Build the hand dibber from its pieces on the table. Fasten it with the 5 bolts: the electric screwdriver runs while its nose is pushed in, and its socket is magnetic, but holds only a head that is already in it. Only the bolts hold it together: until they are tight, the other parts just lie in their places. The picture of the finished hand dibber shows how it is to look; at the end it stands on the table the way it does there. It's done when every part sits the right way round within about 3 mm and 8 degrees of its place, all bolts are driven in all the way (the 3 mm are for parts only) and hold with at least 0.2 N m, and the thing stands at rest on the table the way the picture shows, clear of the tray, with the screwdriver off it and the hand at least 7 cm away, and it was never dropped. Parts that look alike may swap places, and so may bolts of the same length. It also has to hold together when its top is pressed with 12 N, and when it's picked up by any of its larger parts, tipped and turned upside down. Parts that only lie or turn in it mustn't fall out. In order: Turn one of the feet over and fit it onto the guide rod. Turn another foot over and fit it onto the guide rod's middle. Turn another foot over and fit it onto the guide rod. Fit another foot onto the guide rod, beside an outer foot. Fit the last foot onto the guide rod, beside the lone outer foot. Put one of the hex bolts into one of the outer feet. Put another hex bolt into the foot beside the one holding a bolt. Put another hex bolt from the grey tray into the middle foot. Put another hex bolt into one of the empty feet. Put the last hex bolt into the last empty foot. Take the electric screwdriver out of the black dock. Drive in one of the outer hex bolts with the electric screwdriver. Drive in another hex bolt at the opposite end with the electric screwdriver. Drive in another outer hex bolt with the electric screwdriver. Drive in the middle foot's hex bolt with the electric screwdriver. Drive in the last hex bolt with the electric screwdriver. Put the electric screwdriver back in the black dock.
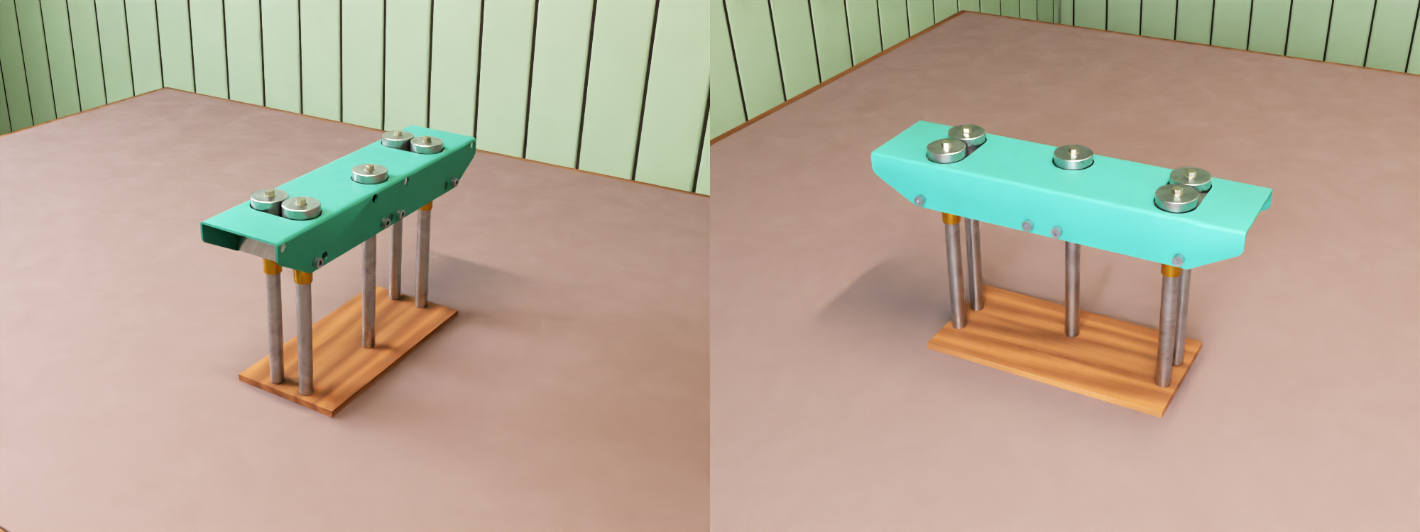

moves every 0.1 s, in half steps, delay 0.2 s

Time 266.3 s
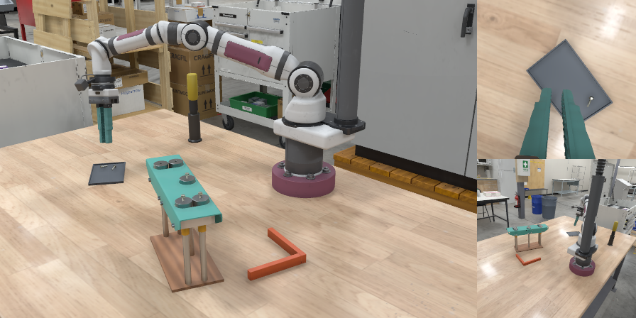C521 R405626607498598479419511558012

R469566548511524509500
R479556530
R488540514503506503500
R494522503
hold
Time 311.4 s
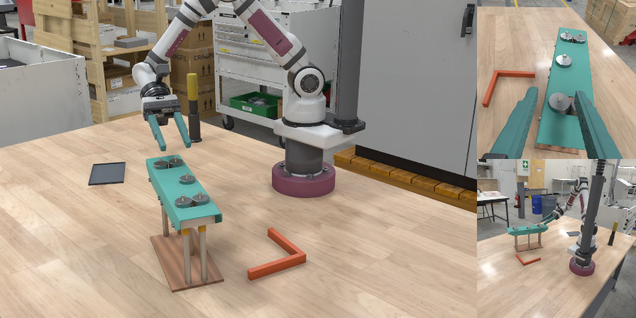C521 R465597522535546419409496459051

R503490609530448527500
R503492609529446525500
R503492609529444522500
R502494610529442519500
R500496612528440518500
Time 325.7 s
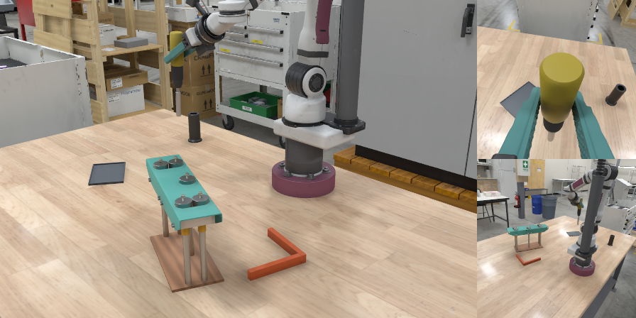C521 R457565592437551559568498573035

R493486395499478499500
R490486395499476501500
R488488393497476500500
R488488393499476499500
R488488393499476499500
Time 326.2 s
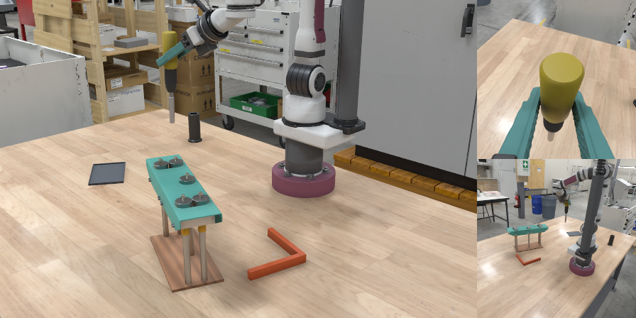C521 R456561566428552546553498585035

R488488393499476499500
R488488393499476499500
R488488393499476499500
R490490392497476497500
R490496395497476497500
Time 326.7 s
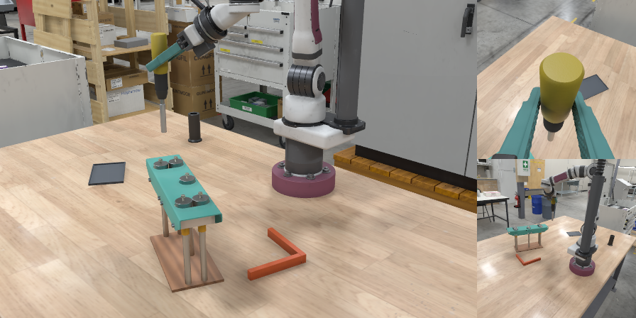C521 R453558539422555530535498594035

R491504405499478499500
R494516432499484501500
R497524465499492501500
R498520486
R499508496500498500500
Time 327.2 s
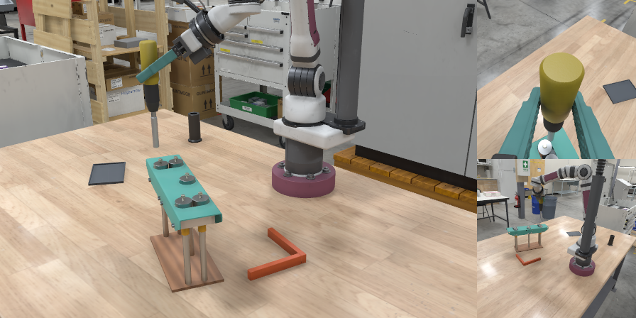C521 R451560517419556517519499598035

hold
hold
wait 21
R504500499
R510504496
R513506493
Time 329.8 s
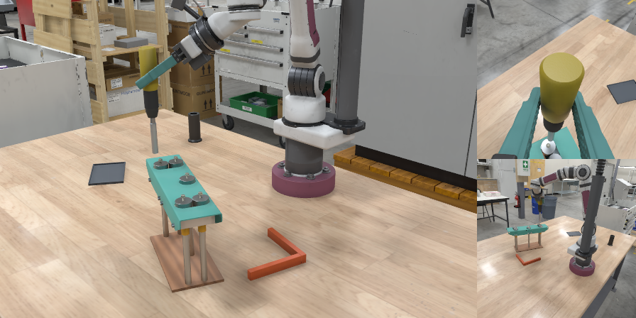C521 R451562516419557516518499598035

R512506495
R509508497
R504508499
R501508499
R500506500
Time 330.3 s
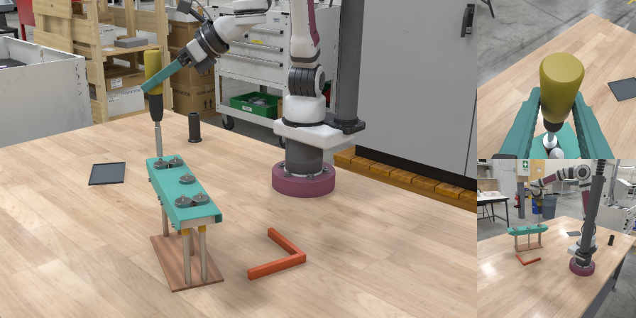C521 R453563515419556516518499598035

R500506500
R500506500
R500508500
hold
hold
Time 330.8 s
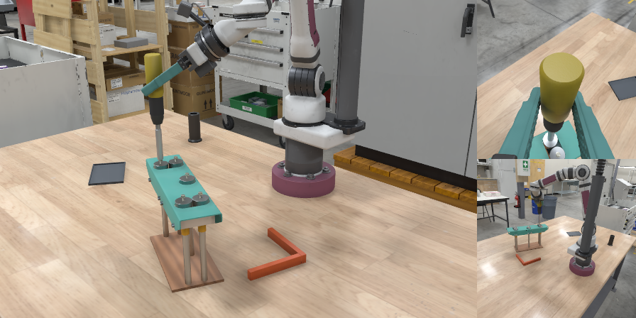C521 R453565515419556516518499598035

hold
R500504500
hold
R499504501
R499504501
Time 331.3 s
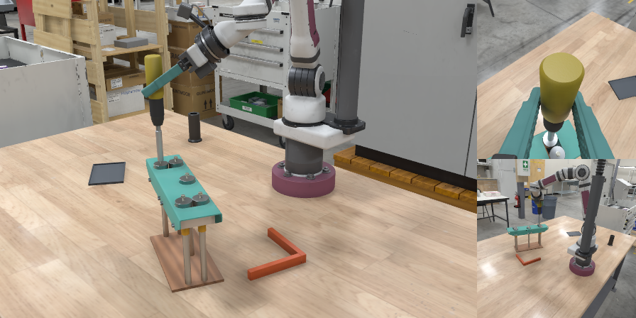C521 R453566515419557516518499598035

hold
R500504500
R500506500
hold
hold
R499504501
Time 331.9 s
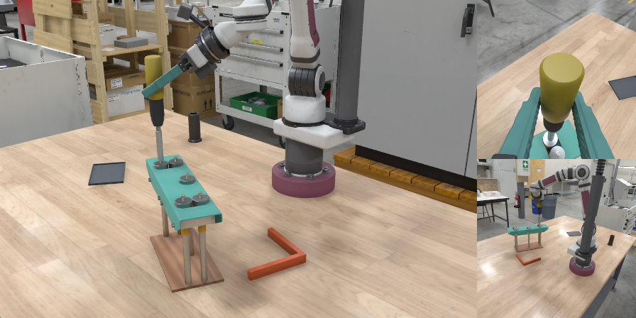C521 R453566515419557516518499598035

hold
R499506501
hold
hold
hold
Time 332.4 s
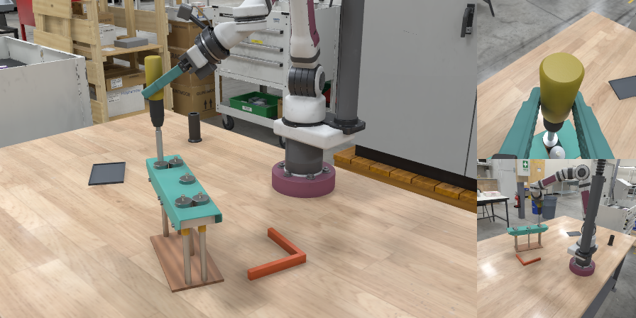C521 R453566515419557516518499598035

hold
hold
R499506501
hold
hold
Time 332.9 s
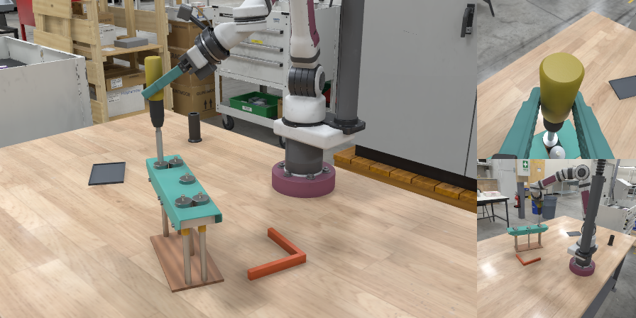C521 R453566515419557516518499598035

hold
hold
R500506500
hold
hold
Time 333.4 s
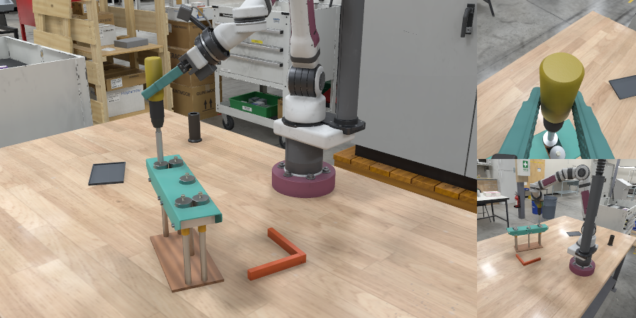C521 R453566515419557516518499598035

hold
hold
hold
R499506501
hold
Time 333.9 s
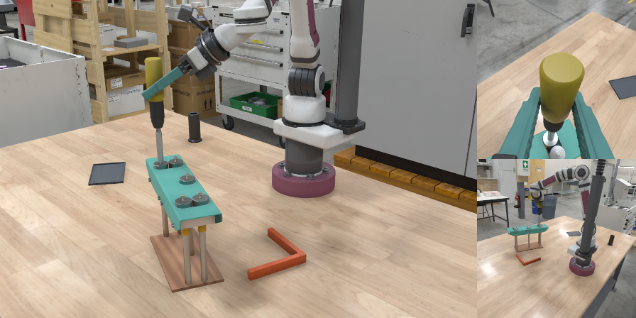C521 R453567515419557516518499598035

hold
hold
hold
hold
hold
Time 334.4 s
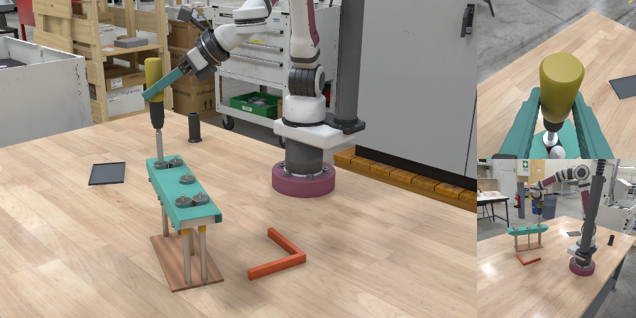C521 R453567515419557516518499598035

R500506500
hold
hold
hold
hold
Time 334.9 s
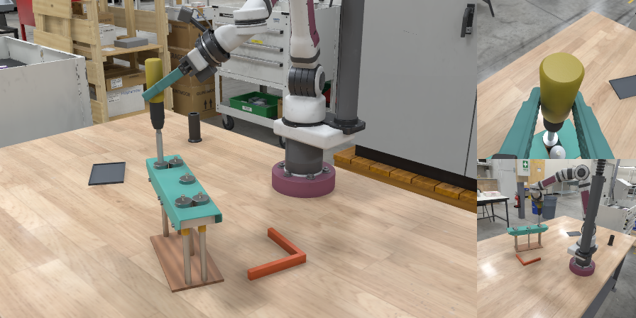C521 R453567515419556516518499598035

hold
R499506501
hold
hold
hold
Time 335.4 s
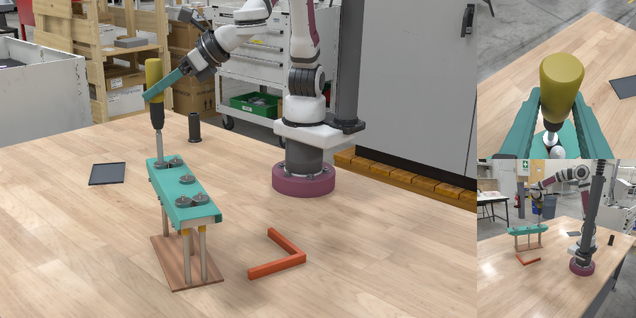C521 R453567515419556516518499598035

hold
hold
hold
hold
hold
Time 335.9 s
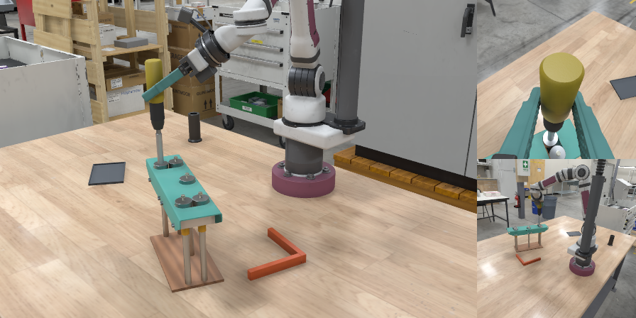C521 R453568515419557515518499598035

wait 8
R500498500
R500486500
R500476500
R499466499
R503468483
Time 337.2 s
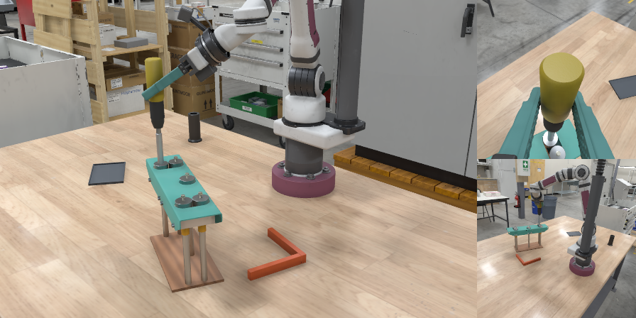C521 R453567515419557516518499598035

R511476459
R521484437
R526492422
R527498412
R527502409500498503500
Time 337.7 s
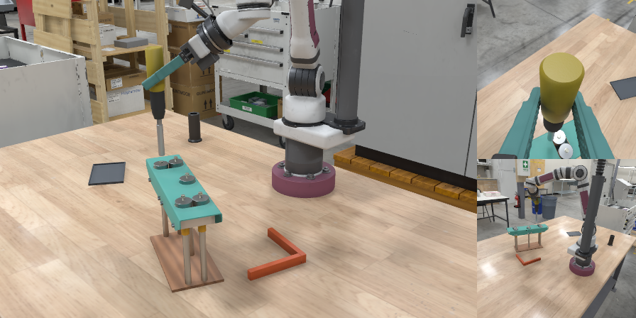C521 R455560509419557516519498598035

R527500409
R527500409
R526498410
R524498412
R520502430
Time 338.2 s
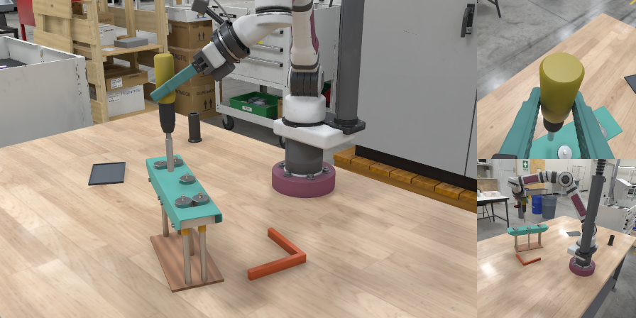C521 R462560487419556517519498598035

R514510454
R505510476
R502504490
hold
hold
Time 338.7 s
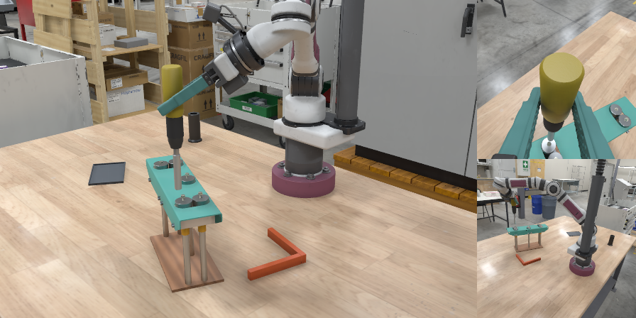C521 R467562469419556516518499598035

hold
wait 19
R504502499
R510506499
R513508499
R511506500
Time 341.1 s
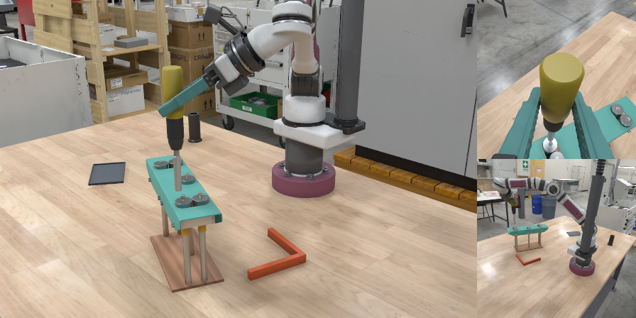C521 R468562469419556516518499598035

R506506500
R503508500
R500508500
R500508500
R500508500
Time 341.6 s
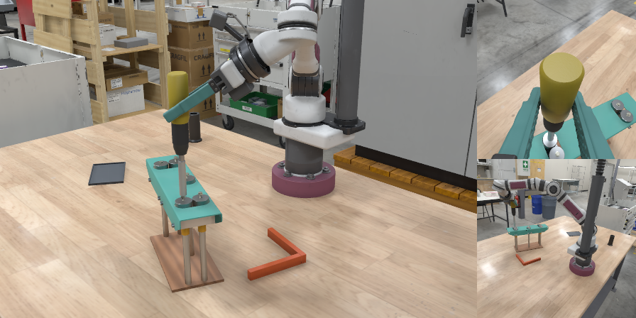C521 R470564469418556516518499598035

R503508500
hold
R501506501
R499504501
hold
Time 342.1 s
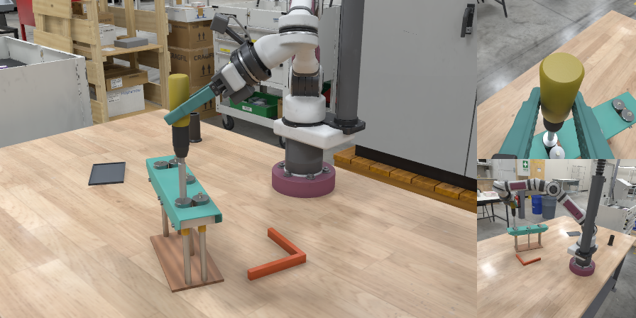C521 R470565469418555516518499598035

R500506500
hold
R500506500
hold
R499506501
hold
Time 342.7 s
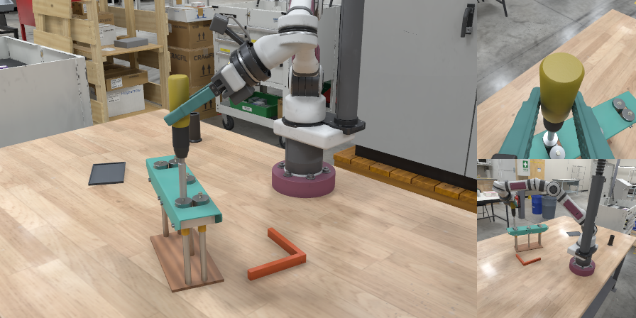C521 R470566469418556515518499598035

R499506501
R500506500
hold
R500506500
R499508501
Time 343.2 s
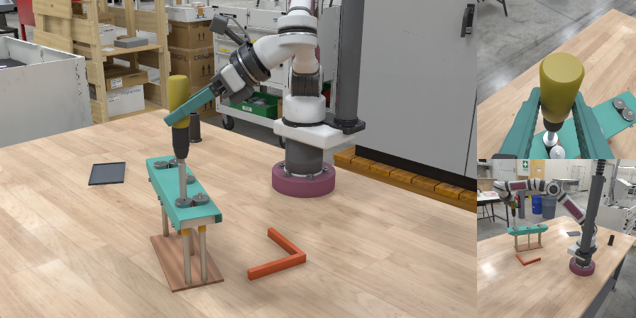C521 R470566469418556515518499598035

hold
hold
hold
hold
R500506500
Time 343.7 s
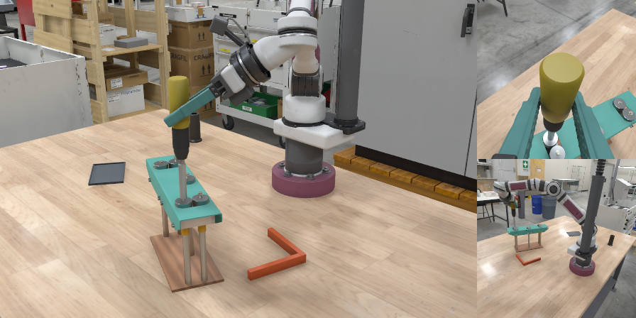C521 R470566469418556515518499598035

hold
hold
R499508501
hold
hold
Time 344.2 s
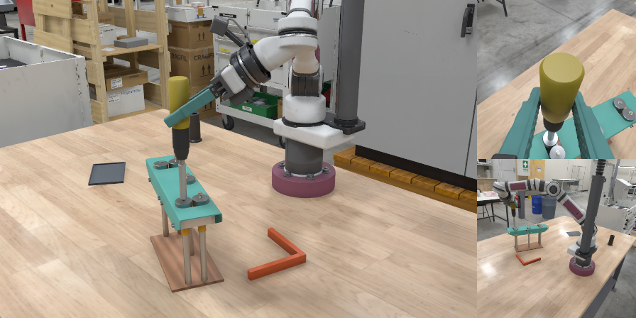C521 R470566469418556515518499598035

hold
hold
R500506500
hold
hold
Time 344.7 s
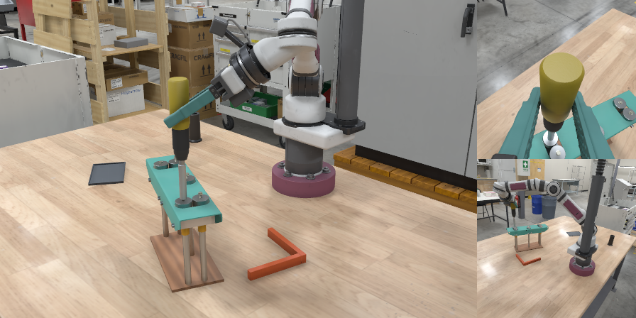C521 R470567469418556515518499598035

hold
R500508500
hold
R500506500
hold
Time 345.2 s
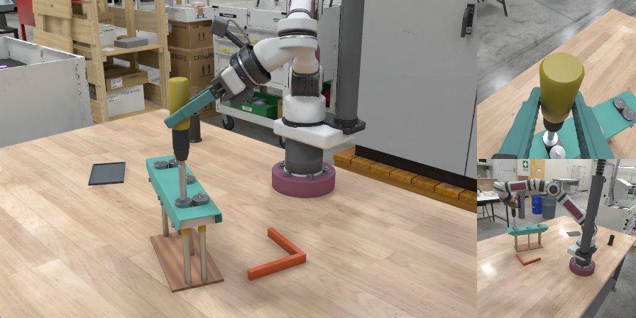C521 R470567469418556515518499598035

R499506501
hold
hold
R500506500
hold
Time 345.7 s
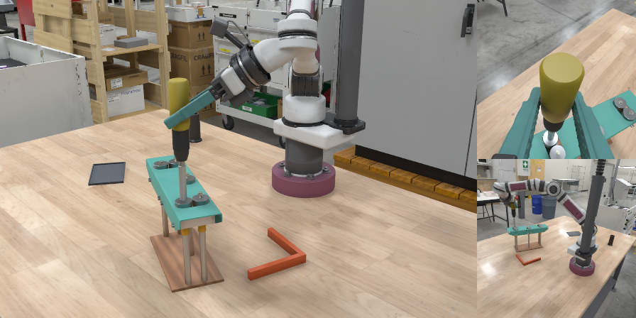C521 R470567469418556515518499598035

hold
R500508500
hold
R500506500
hold
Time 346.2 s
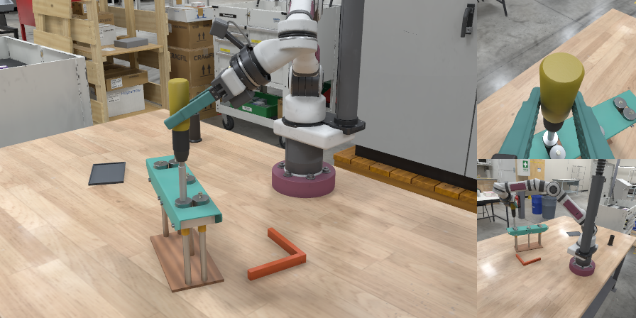C521 R470567469418556515518499598035

hold
R499506501
hold
hold
R500508500
